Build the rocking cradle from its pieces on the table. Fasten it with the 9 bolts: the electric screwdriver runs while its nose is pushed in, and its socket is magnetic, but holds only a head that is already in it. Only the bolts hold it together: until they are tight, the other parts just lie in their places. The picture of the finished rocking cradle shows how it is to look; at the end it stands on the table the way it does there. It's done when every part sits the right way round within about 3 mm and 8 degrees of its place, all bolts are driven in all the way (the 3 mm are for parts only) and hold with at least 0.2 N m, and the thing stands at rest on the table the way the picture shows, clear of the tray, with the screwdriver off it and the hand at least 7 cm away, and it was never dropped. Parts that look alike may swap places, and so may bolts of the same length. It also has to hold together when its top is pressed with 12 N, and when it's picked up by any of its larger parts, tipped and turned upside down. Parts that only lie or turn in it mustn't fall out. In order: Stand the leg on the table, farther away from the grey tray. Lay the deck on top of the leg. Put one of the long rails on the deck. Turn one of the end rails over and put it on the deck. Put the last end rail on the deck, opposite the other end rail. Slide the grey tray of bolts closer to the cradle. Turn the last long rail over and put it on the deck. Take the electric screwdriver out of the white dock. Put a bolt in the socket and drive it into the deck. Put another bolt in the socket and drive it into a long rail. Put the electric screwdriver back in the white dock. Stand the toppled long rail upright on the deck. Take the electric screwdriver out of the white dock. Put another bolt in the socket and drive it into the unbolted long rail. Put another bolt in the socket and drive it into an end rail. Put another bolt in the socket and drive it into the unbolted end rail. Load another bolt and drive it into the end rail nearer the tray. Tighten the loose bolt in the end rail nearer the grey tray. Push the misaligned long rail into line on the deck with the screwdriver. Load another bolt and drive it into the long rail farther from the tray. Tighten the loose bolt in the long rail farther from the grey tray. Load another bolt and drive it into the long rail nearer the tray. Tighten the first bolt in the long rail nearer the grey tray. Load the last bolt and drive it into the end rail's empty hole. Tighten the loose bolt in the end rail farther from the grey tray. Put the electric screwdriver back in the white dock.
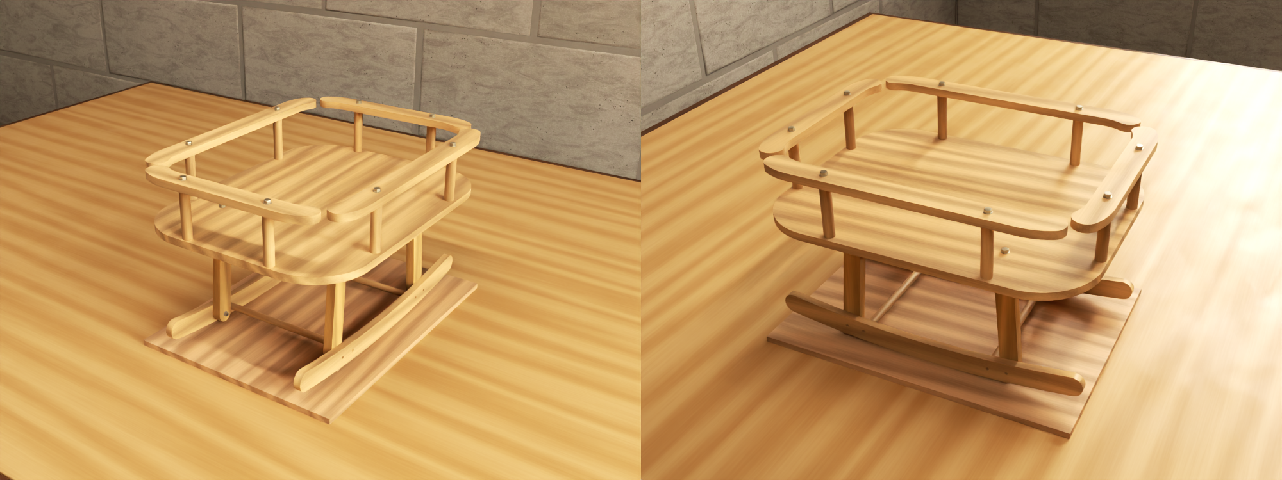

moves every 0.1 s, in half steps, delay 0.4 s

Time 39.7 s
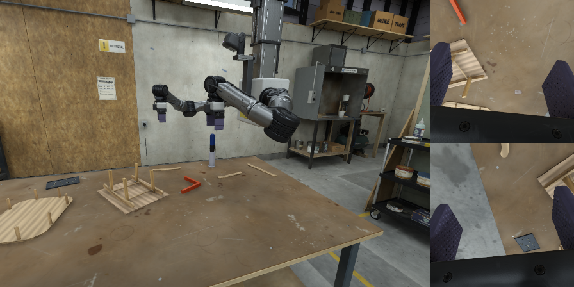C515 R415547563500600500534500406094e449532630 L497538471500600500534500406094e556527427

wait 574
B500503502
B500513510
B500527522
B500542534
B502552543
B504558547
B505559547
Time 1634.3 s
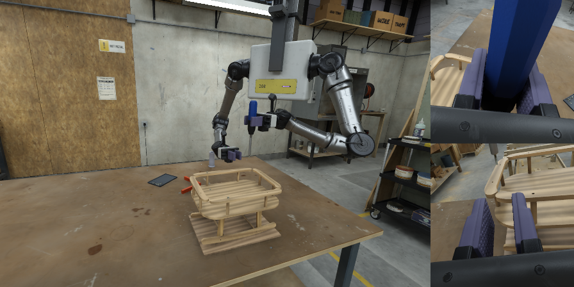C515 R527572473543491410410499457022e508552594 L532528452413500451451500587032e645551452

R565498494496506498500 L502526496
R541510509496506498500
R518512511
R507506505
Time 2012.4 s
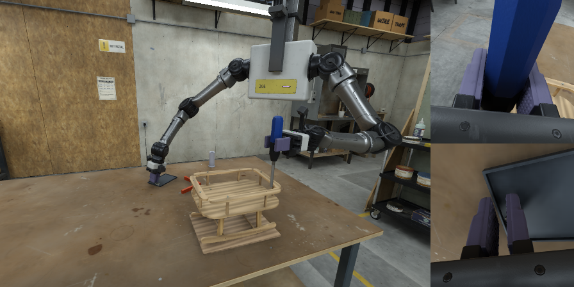C515 R413624511479597489556521580012e456526568 L539536396412501452452500588032e658539439

hold
hold
R500500500
R500500500500500500497
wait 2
R500500500500500500508
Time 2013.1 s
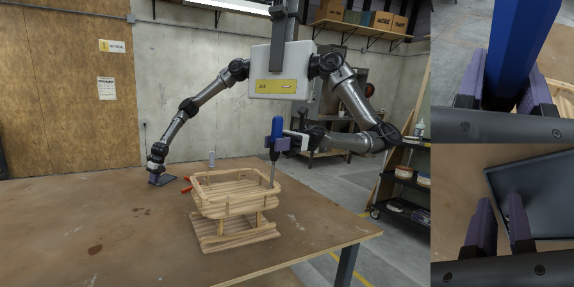C515 R413624510479597489556521580015e456526568 L539536396412501452452500588032e658539439

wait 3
R500500500500500500497
hold
hold
R499500499500500500508
hold
hold
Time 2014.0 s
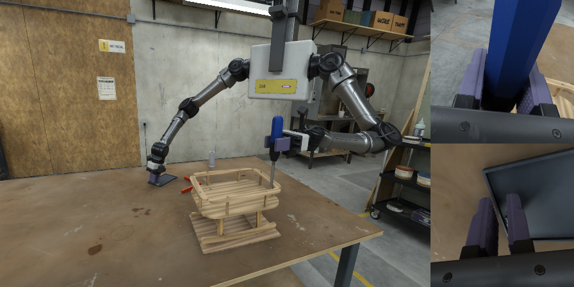C515 R414624511480597490556521580013e456526568 L539536396412501452452500588032e658539439

hold
hold
hold
hold
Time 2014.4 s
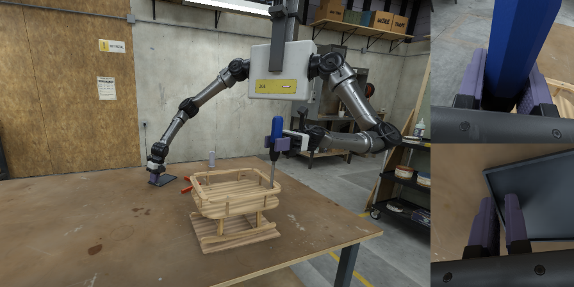C515 R413624511480597490556520580010e456526568 L539536396413501452452500588032e658539439

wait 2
R500504500
R501506501
R501506499
R499506499
R499508499
R500508500
hold
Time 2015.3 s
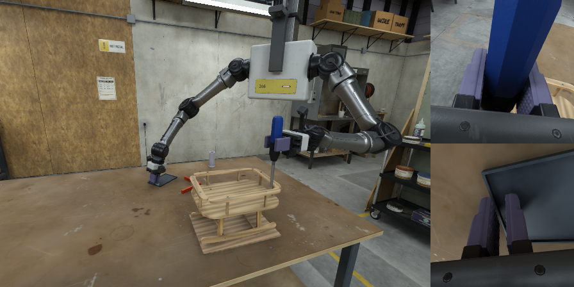C515 R414625511480597489556521580011e456527567 L539536396413501452452500588032e658539439

R501502501500500500497
hold
hold
hold
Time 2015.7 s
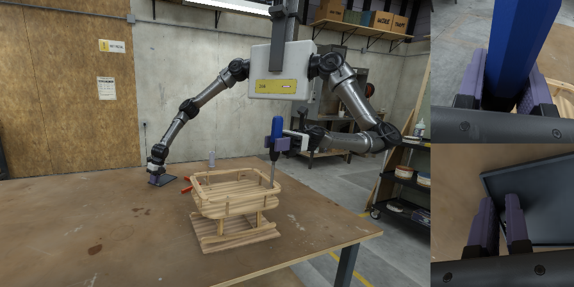C515 R413626511480597489556521580011e457528566 L539536396413501452452500588032e658539439

R501502499500500500497
hold
hold
R500502497500500500508
hold
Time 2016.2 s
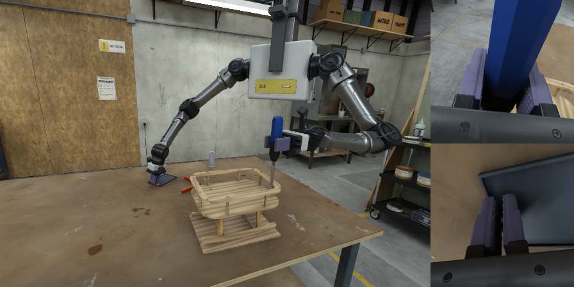C515 R414626511480597489556521580007e457528567 L539536396412501452452500588032e658539439

hold
hold
hold
hold
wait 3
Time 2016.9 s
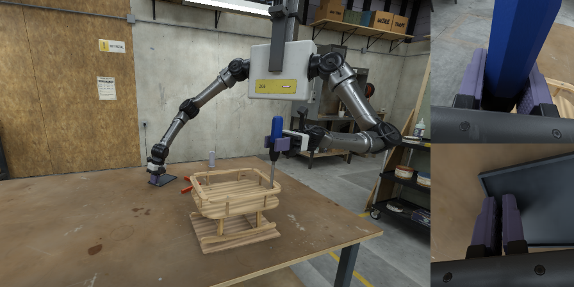C515 R414626511480597489557520580006e457528566 L539536396412501452452500588032e658539439

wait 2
R499502501500502500500
R495498510500506500500
R492496521500510500500
R493496525499512501500
R497498527500514500500
R505500526500514500500
R507500526500514500500
R509502527500514500500
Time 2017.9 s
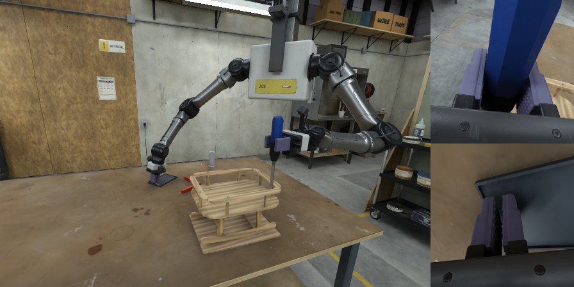C515 R413626514479597490561521577006e457527568 L539536396412501452452500588032e658539439

R509500524500512500500
R509500522500510500500
R509502519500510500500
R509502516500510500500
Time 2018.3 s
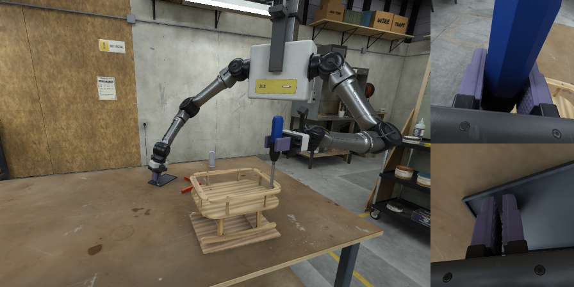C515 R414626520478597493568521570006e457526572 L539536396412501452452500588032e658539439

R508504512500508500515
R505502506500504500508
hold
hold
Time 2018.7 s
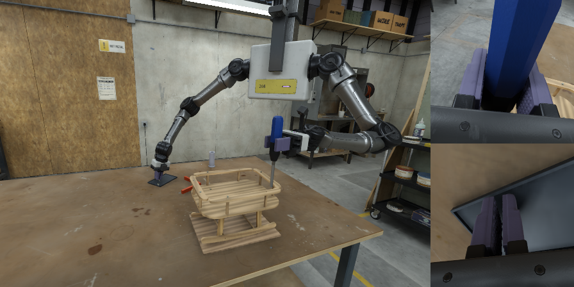C515 R415626524478597494573521565006e457525577 L539536396412501452452500588032e658539439

hold
R501502501
R501498501500500500508
R503484500500500497500e488484505
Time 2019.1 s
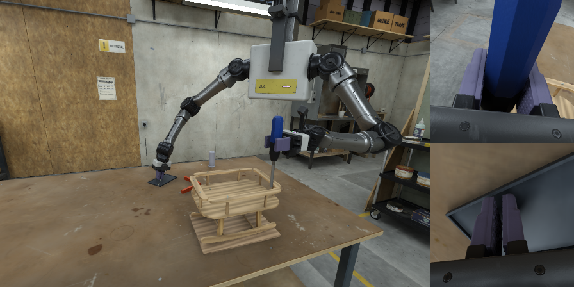C515 R416626525477597495575521562010e457525578 L539536396413501452452500588032e658539439

R503472497500502494500
R505476487499508487500
R512488478498514477500
R517496474497516473500
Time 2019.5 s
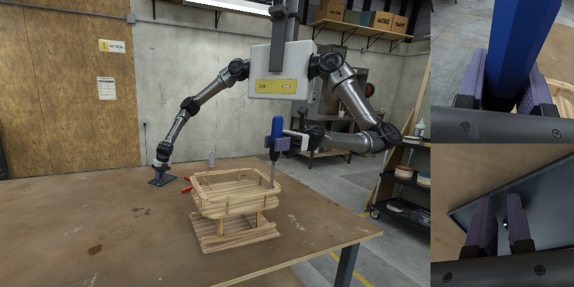C515 R417626525478597495576521562014e457525578 L539536396412501452452500588032e658539439

R517496474497516473500
R513498482498512477500
R509498486499508484500
R503498492499504493500
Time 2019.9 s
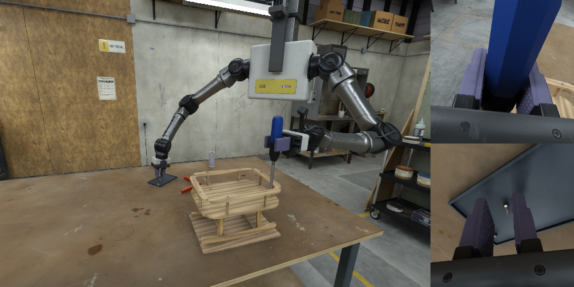C515 R419621523489599495582512556022e455522578 L539536396413501452452500587032e658539439

hold
R500500500
hold
hold
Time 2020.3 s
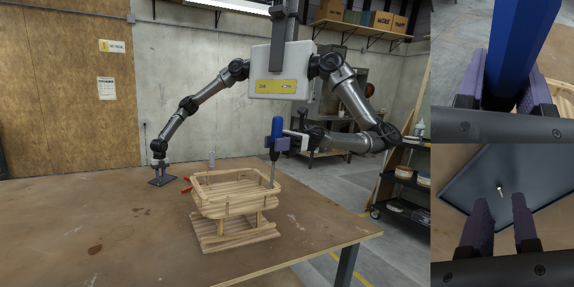C515 R421621519503600494587500549022e455523574 L539536396413501452452500588032e658539439

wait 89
R501506499500498500497
R505514493500492500508
R507520490500488500500
R506522492500488500508
R503520494500492500500
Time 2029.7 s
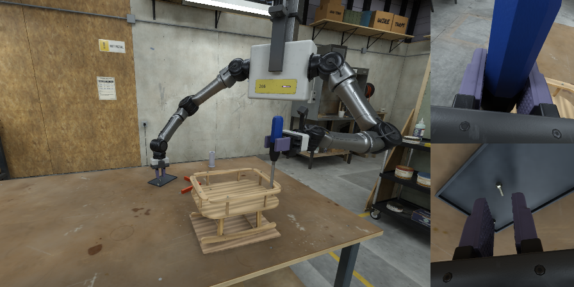C515 R421621519503600494587500549022e455524574 L539536396412501452452500588032e658539439

R500514497
R500510500
R500504500500500500497
hold
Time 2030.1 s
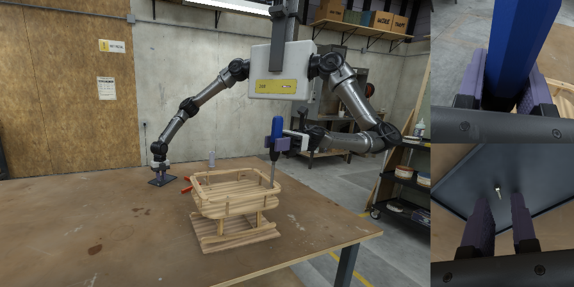C515 R422625517504600494583500556020e457526571 L539536396413501452452500587032e658539439

R499500499500500500497
hold
R499500499500500500497
hold
